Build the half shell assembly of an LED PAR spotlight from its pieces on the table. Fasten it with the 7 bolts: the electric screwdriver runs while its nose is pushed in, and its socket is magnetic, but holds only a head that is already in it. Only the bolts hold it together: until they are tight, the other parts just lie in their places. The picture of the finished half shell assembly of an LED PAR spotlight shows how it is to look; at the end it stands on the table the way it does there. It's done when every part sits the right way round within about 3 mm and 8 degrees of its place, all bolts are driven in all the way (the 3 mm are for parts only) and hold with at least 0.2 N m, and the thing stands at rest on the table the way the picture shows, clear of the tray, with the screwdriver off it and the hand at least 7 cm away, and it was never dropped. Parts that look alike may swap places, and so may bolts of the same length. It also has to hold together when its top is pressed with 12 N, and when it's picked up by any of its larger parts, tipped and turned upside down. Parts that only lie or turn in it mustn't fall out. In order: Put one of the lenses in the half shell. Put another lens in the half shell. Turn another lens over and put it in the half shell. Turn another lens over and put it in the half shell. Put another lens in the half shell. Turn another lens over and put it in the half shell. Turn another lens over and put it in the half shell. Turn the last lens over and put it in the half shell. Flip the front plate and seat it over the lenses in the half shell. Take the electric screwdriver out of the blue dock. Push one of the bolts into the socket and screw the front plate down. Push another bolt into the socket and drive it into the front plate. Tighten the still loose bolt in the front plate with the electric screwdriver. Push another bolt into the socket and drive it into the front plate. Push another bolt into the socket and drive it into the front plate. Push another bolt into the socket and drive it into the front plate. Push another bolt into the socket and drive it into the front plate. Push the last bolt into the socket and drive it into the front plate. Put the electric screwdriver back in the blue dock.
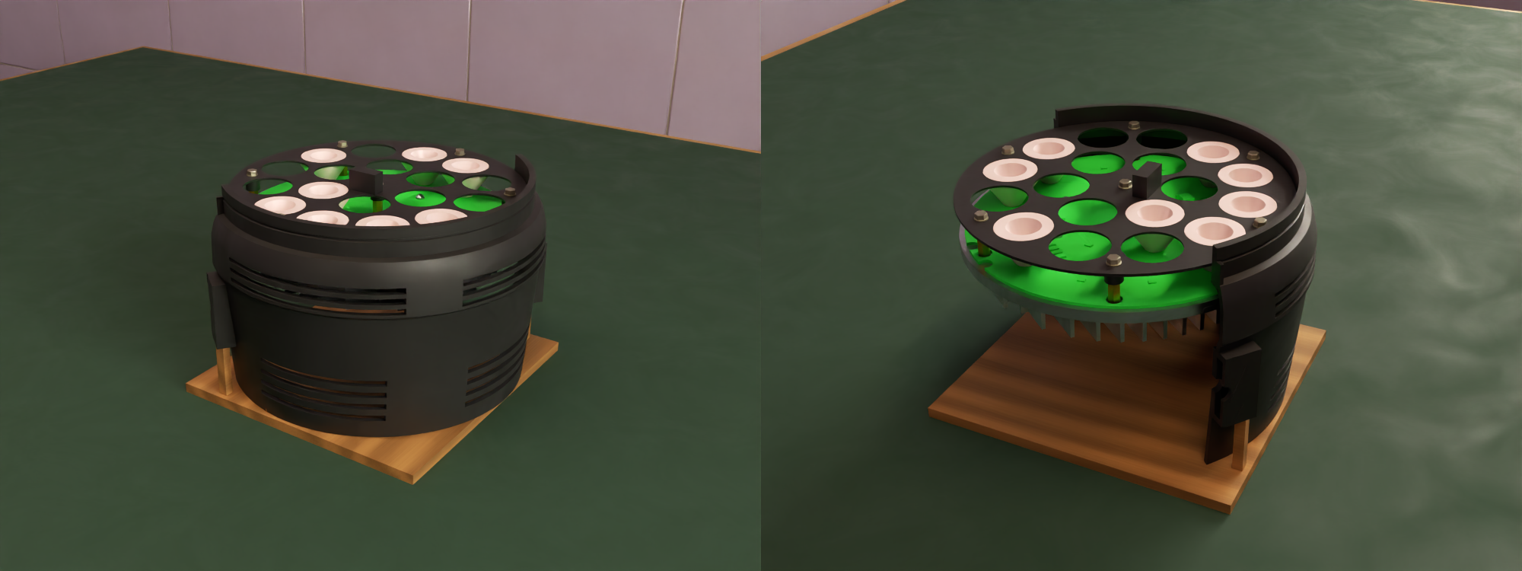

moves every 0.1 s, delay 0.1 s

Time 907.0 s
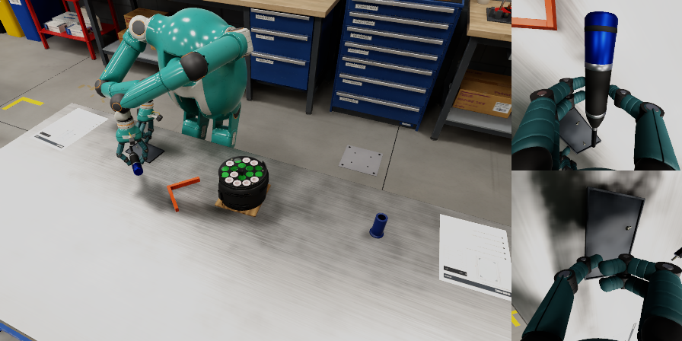C542 R377738572487595470462468413000t500500646i512511608m488511609e325704628 L386722516505599488415498447028t500523645i512478646m488478646e452633530

L533495496513463497500
L532494497514463497500
L531493499514463496500
L529492500514464495500
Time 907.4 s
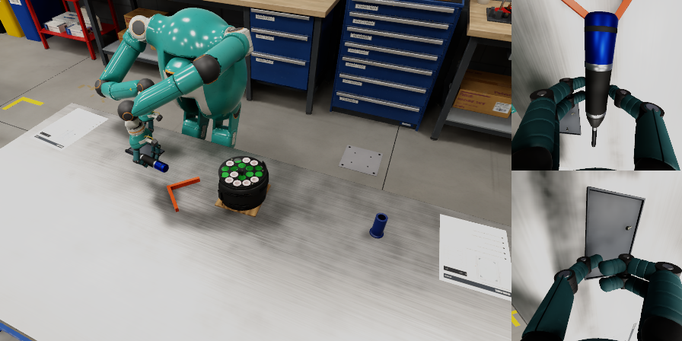C542 R377738572487595470462468413000t500500646i512511608m488511609e325704628 L400720515508599513457515411028t500523645i512478646m488478646e463633526

L527491501515464495500
L526489500515464494500
L526488500516464493500
L525487500517465493500e526500497
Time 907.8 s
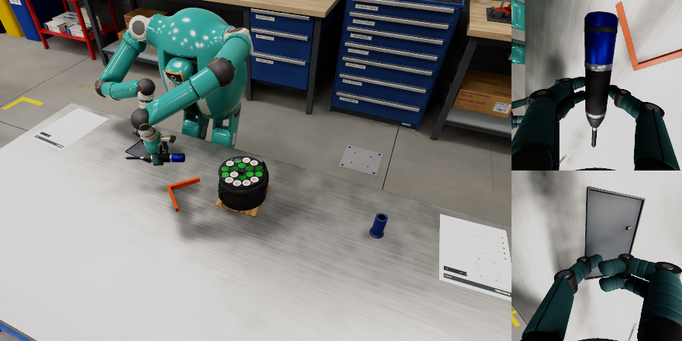C542 R377738572487595470462468413000t500500646i512511608m488511609e325704628 L412716516503593537510537408028t500523645i512478646m488478646e475635524

L524487499517466493500
L523484498518466493500
L523483498519467492500
L522482496520468492500
